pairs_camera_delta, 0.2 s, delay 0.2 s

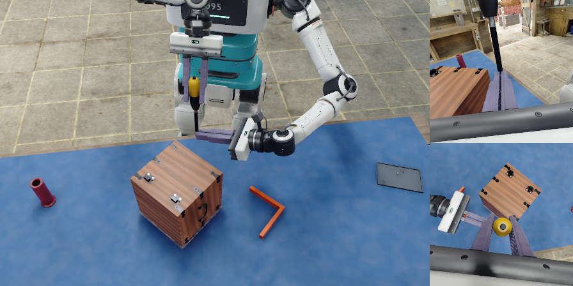R -56 -123 1018, -7 91 40, -99 -11 8, 30. L -44 -26 1149, -91 -10 41, 35 -73 59, 2. Base. Camera 1091, 1 -63 -78

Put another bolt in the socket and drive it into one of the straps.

R: position x=+3 y=-1 z=+1 rotation rx=+0.1 ry=-10.5 rz=-13.0 grip=-30 | L: position x=+0 y=+0 z=+0 rotation rx=+0.0 ry=+0.0 rz=-0.1 grip=-1 | base forward=+0 left=+0 turn_left=+0.0
